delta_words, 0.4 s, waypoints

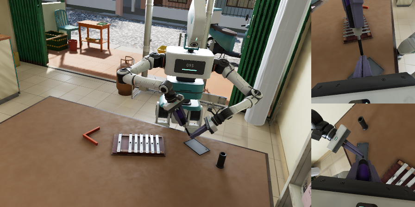R 238 762 1246, 50 86 -1, -75 43 -50, 30. L 309 863 1248, -70 72 1, 1 0 100, 2. Base. Camera 1703, 4 46 89, 100 -9 0

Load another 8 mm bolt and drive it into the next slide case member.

R right 2 up 2 away 4 tipnear 13 ccw 22 close 10 L left 1 tipaway 0 close 2 B500500500
